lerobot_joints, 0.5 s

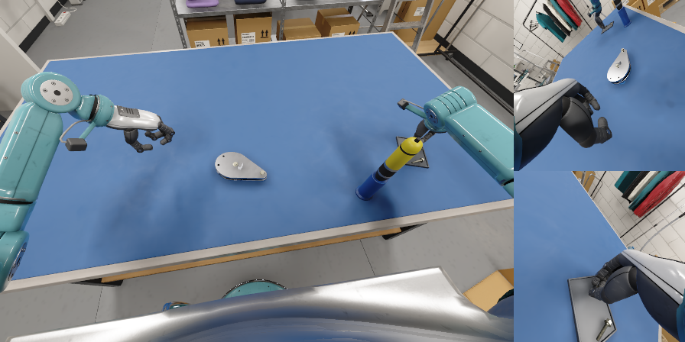R joints 35 56 -25 80 24 -78 76, 514 -575 785, 0 0 -100, 40 -92 0, 5, tips 15 37 125, 21 57 125, 4 58 125. L joints 49 33 -26 91 71 -86 -41, 536 203 863, 0 0 -100, -35 93 0, 9, tips 17 -30 107, 18 -64 108, 7 -44 74. Torso joints 255. Base. Head -8 58. Camera 157 -10 1295, 52 -7 -85, -14 -99 0
{"right_j1.pos": 34.7, "right_j2.pos": 56.0, "right_j3.pos": -25.1, "right_j4.pos": 79.6, "right_j5.pos": 23.7, "right_j6.pos": -77.5, "right_j7.pos": 75.8, "right_grip.pos": 6, "right_thumb_x.pos": 15.4, "right_thumb_y.pos": 37.2, "right_thumb_z.pos": 124.5, "right_index_x.pos": 21.1, "right_index_y.pos": 57.4, "right_index_z.pos": 124.5, "right_middle_x.pos": 4.3, "right_middle_y.pos": 57.7, "right_middle_z.pos": 125.1, "left_j1.pos": 48.6, "left_j2.pos": 33.1, "left_j3.pos": -25.7, "left_j4.pos": 91.1, "left_j5.pos": 70.7, "left_j6.pos": -85.7, "left_j7.pos": -40.8, "left_grip.pos": 10, "left_thumb_x.pos": 17.1, "left_thumb_y.pos": -29.6, "left_thumb_z.pos": 106.8, "left_index_x.pos": 17.6, "left_index_y.pos": -64.0, "left_index_z.pos": 107.7, "left_middle_x.pos": 6.6, "left_middle_y.pos": -43.7, "left_middle_z.pos": 74.4, "t1.pos": 255.4, "forward.pos": 0.0, "left.pos": 0.0, "turn_left.pos": 0.0, "pan.pos": -8.1, "tilt.pos": 58.1}

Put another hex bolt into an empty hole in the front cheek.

{"right_j1.pos": 34.8, "right_j2.pos": 58.8, "right_j3.pos": -22.1, "right_j4.pos": 92.5, "right_j5.pos": 31.5, "right_j6.pos": -87.5, "right_j7.pos": 73.9, "right_grip.pos": 0, "right_thumb_x.pos": 15.1, "right_thumb_y.pos": 40.2, "right_thumb_z.pos": 123.5, "right_index_x.pos": 20.9, "right_index_y.pos": 56.3, "right_index_z.pos": 124.9, "right_middle_x.pos": 3.8, "right_middle_y.pos": 55.1, "right_middle_z.pos": 124.1, "left_j1.pos": 48.6, "left_j2.pos": 33.1, "left_j3.pos": -25.7, "left_j4.pos": 91.0, "left_j5.pos": 70.7, "left_j6.pos": -85.6, "left_j7.pos": -40.8, "left_grip.pos": 10, "left_thumb_x.pos": 17.1, "left_thumb_y.pos": -30.0, "left_thumb_z.pos": 105.9, "left_index_x.pos": 17.4, "left_index_y.pos": -64.1, "left_index_z.pos": 108.1, "left_middle_x.pos": 6.6, "left_middle_y.pos": -43.7, "left_middle_z.pos": 73.7, "t1.pos": 255.5, "forward.pos": 0.0, "left.pos": 0.0, "turn_left.pos": 0.0, "pan.pos": -8.0, "tilt.pos": 58.1}
